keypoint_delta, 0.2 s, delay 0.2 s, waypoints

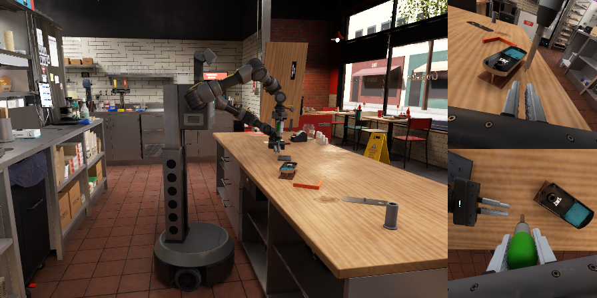R 351 266 1946, 0 100 0, 40 0 -92, 35. L 356 411 1999, -7 26 -96, -100 -6 6, 11. Base. Camera 1272, 0 19 98, 100 0 0

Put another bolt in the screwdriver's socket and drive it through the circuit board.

R501499465516499468488500532 L516479540505535511497560525 B500500501
